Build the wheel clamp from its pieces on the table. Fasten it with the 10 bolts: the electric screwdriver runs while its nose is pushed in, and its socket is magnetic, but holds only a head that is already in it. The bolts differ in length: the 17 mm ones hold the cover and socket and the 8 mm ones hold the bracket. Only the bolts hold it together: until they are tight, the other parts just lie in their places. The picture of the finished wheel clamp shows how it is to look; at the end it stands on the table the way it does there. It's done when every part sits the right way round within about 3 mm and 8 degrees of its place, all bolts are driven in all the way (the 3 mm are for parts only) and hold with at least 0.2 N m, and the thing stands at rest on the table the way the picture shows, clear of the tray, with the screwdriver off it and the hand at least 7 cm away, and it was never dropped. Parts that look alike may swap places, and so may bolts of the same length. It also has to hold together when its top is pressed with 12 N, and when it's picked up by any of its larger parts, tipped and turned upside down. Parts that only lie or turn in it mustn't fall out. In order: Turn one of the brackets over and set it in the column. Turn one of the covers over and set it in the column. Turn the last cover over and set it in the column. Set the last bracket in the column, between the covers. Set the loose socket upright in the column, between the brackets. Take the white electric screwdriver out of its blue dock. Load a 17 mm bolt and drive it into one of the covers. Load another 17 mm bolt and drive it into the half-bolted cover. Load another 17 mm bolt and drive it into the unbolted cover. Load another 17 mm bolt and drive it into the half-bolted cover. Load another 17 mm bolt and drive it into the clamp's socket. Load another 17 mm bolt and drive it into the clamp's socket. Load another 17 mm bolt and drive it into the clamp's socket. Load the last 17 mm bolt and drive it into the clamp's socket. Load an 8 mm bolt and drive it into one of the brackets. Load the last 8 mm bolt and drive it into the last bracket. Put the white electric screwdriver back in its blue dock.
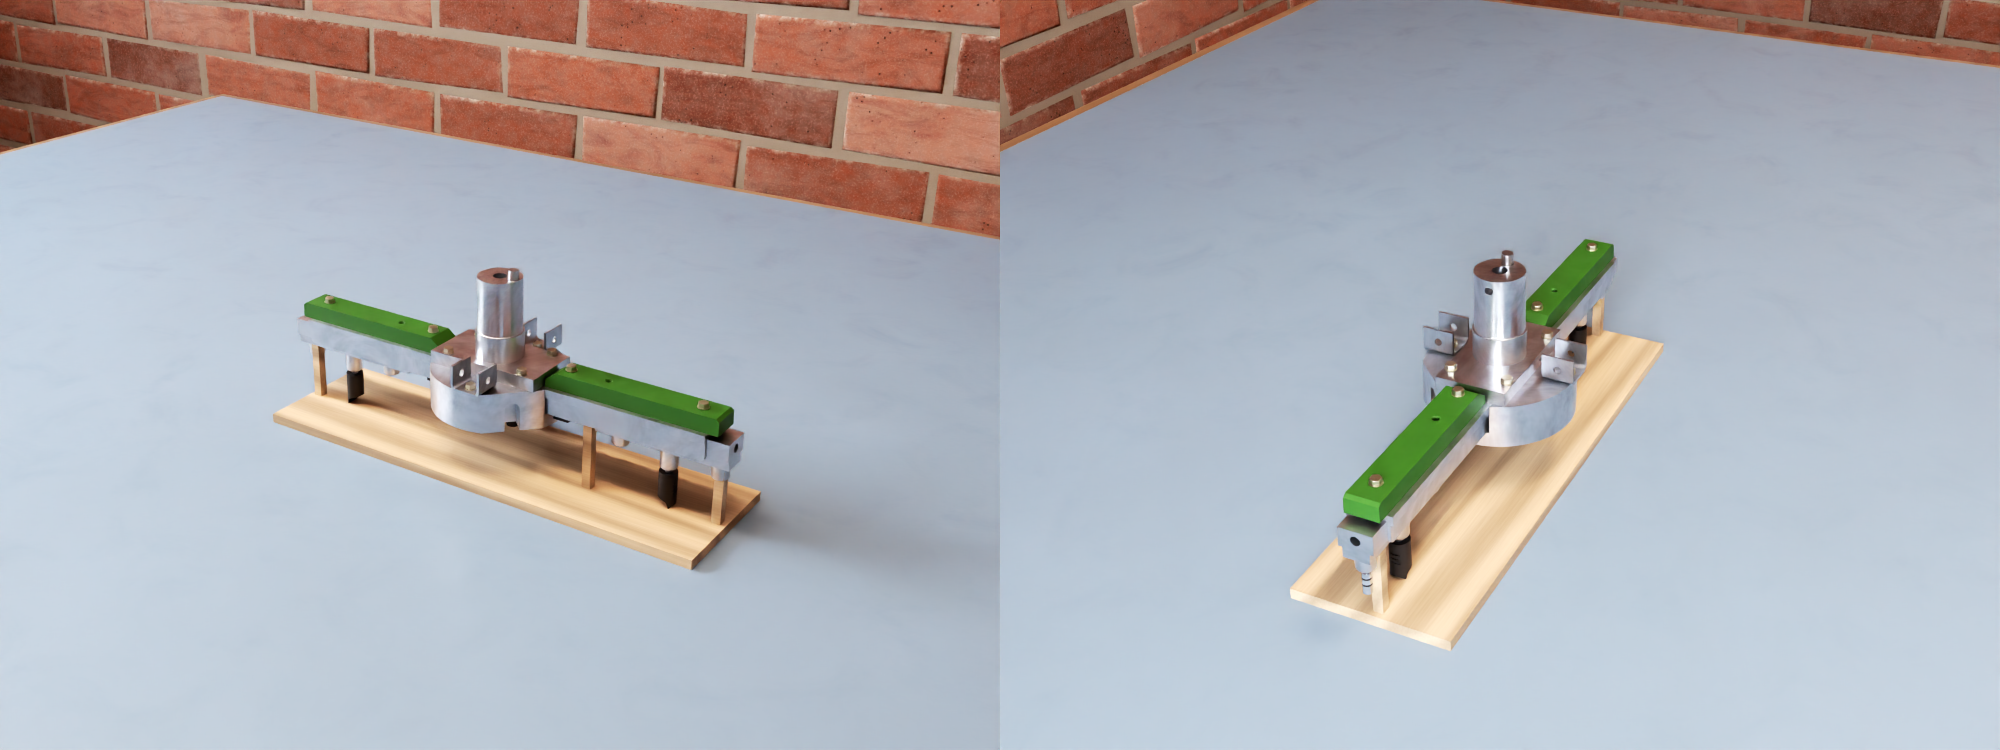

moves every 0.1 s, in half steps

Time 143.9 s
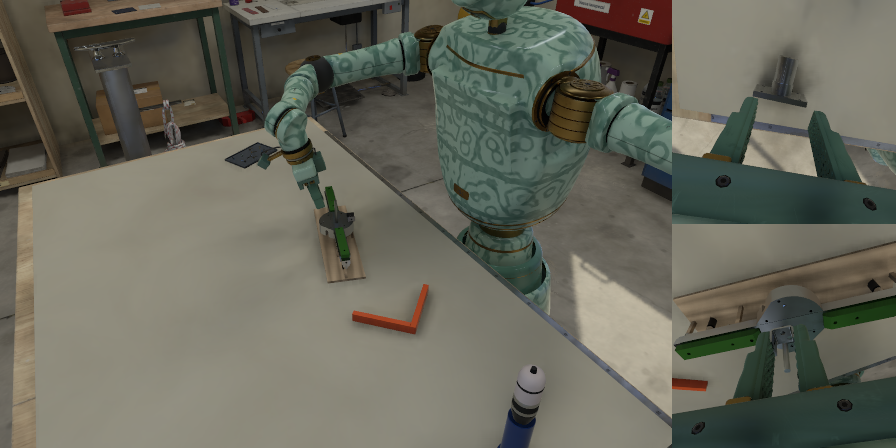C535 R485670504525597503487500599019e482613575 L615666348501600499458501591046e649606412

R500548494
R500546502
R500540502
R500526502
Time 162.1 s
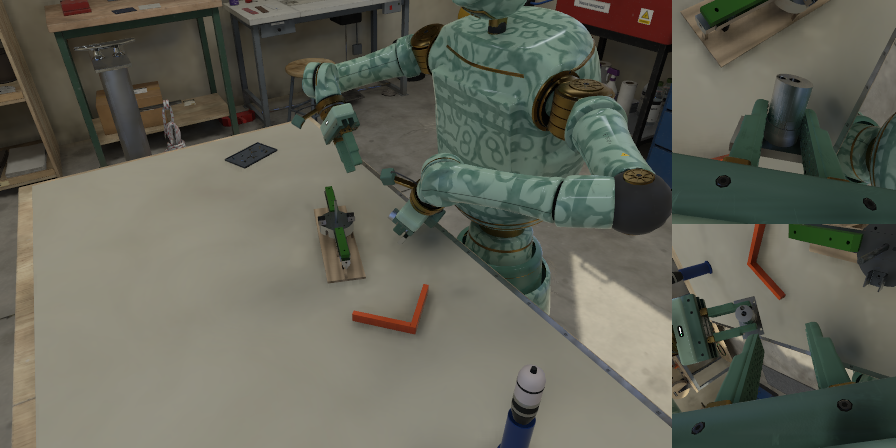C535 R506644502530571436469570564039e486630606 L527660474475580554563471572029e601607404

L438480584507514522500
L440480584507514520500e421504524
L444482580505514520500
L456486563504510516500
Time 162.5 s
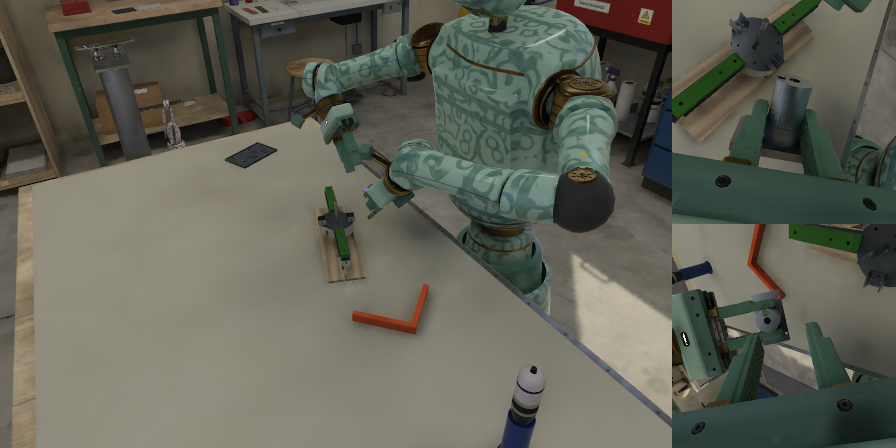C535 R506644503530571436469570564039e487629606 L514656491470574560575479563029e583608409

L469490545504506510500
L483492524504504506500
hold
hold
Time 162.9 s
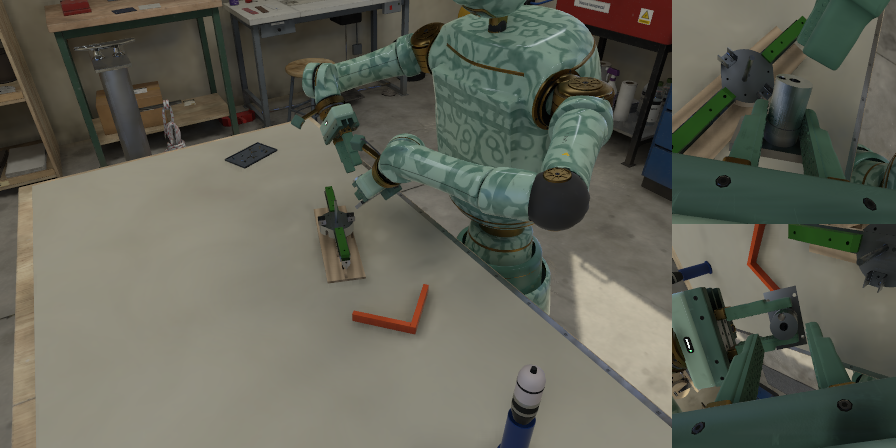C535 R506644503530571436469570564039e487629606 L510655497469571563578482560029e578609412

L500500500
hold
hold
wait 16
R504504496
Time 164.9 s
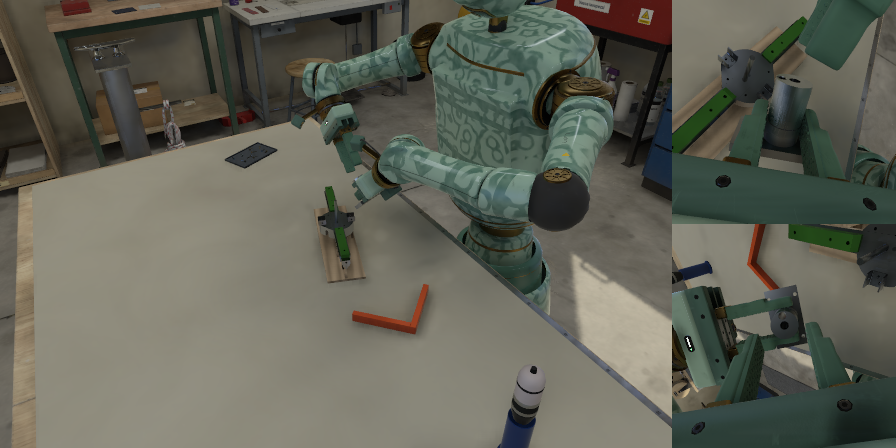C535 R506644503530571436469571564039e487629606 L509655497469571563578481560029e578610412

R508514488500502498500
R511522480
R511524478
R511522482498500500500
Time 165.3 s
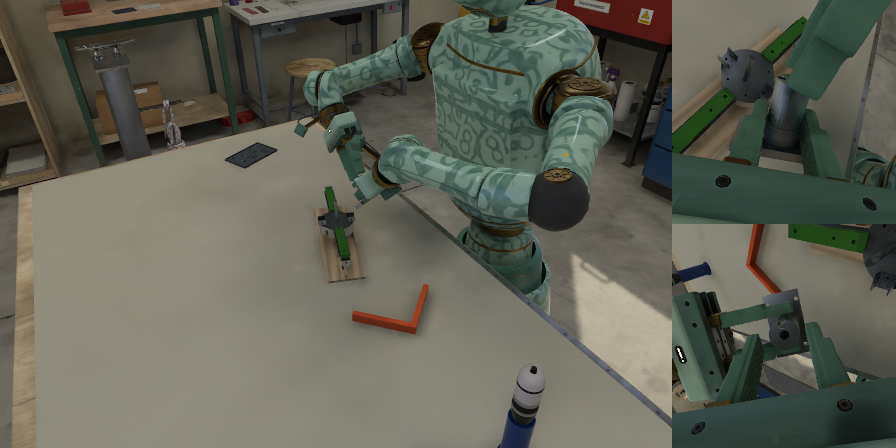C535 R508648499530571436471571564039e487632603 L509655497469571563578481560029e578610412

R508518486
R506512490
hold
hold
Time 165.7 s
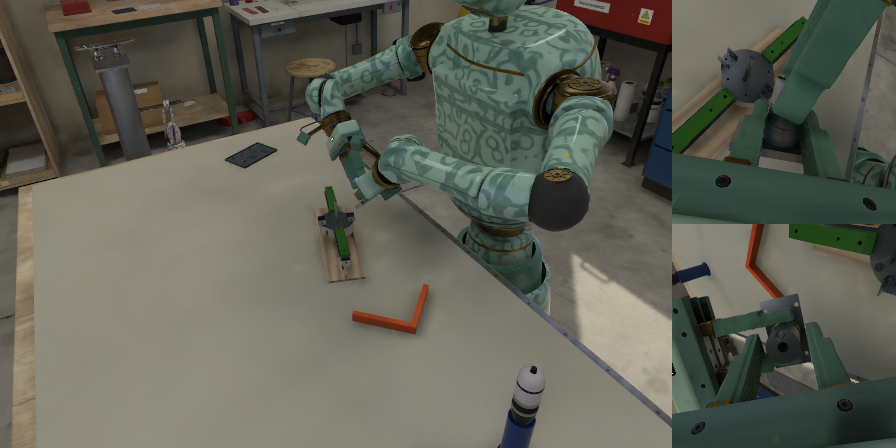C535 R509651496530570435471571564039e488634602 L509655497469571563578481560029e578610412

R502498500500502500461
hold
hold
hold
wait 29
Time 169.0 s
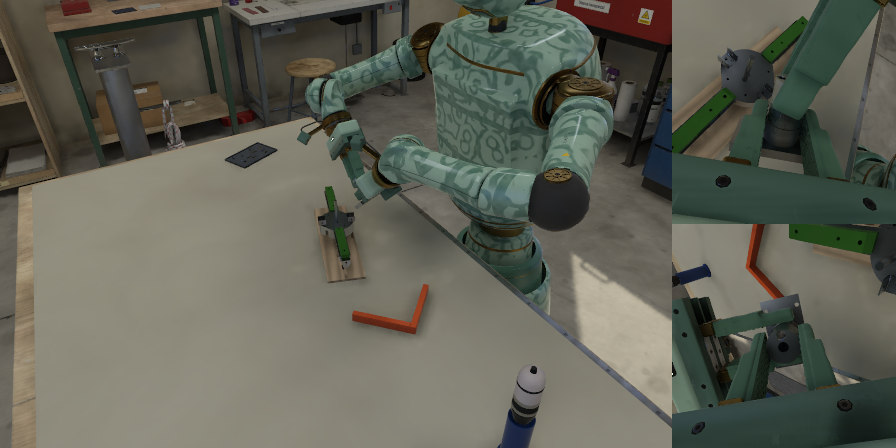C535 R509651496530570435471571564026e488634602 L510655497469571563578481560029e578610412

L502498500500500500515
L502498500500500500513
hold
L500500502
